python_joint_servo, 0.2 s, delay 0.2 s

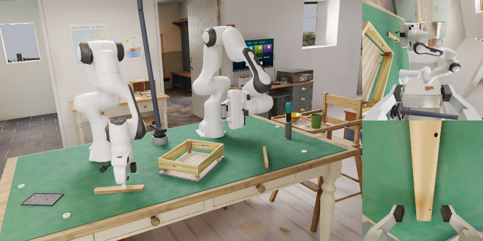R joints 10 21 -7 144 9 16 107, 517 -348 47, 0 0 -100, -92 39 0, 60. L joints 3 7 -7 142 87 93 -58, 495 180 279, 0 -100 0, 0 0 100, 60. Camera 1746 -580 650, -89 37 -27, 40 91 -6
right.servo_j([0.182, 0.359, -0.127, 2.512, 0.166, 0.280, 1.874])
right.gripper.move(0.060)
left.servo_j([0.060, 0.118, -0.129, 2.473, 1.520, 1.618, -1.021])
left.gripper.move(0.060)

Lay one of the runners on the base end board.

right.servo_j([0.198, 0.368, -0.136, 2.513, 0.181, 0.270, 1.861])
